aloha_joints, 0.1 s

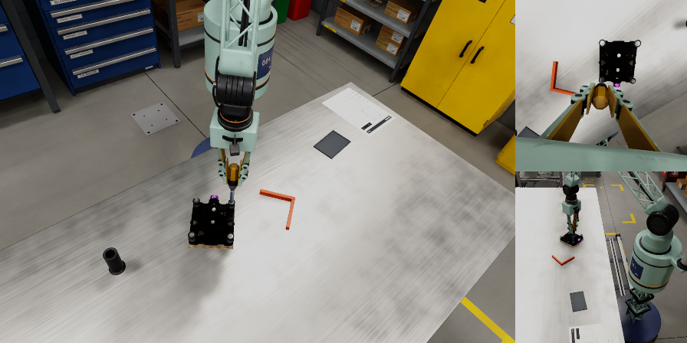R joints 62 47 118 4 15 0, 351 -579 194, 1 2 -100, -91 -41 -2, 32. Torso joints 303. Base. Camera 684 -1148 1011, -26 59 -76, 86 51 9
[1.076, 0.829, 2.061, 0.074, 0.263, 0.007, 0.18, 0.303, 0.000, 0.000, 0.000]

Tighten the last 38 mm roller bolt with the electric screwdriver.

[1.075, 0.833, 2.059, 0.073, 0.265, 0.008, 0.00, 0.302, 0.000, 0.000, 0.000]
